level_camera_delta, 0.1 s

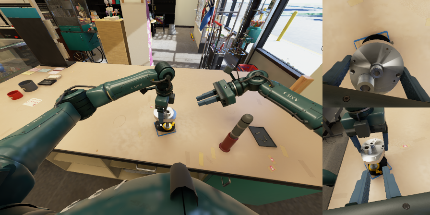R 171 325 383, -87 50 4, 4 0 100, 24. L 11 398 380, 0 100 0, 24 0 97, 88. Base. Camera 505, 0 69 72, 100 0 0

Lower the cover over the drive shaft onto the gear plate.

R500500500 L500509501500500500490 B500500500
